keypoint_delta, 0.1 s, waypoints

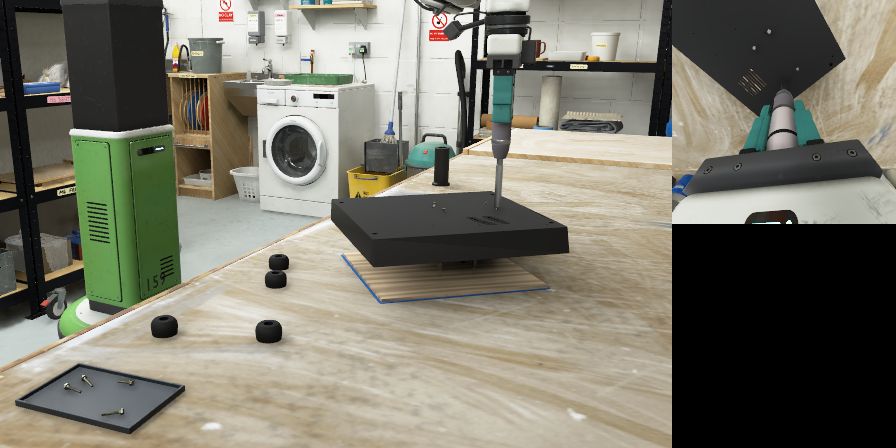R 269 114 1127, 1 100 0, 30 0 95, 31. Base. Camera 375, 0 26 97, 100 0 0

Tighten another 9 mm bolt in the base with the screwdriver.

R500503500509500529490500471 B500500500
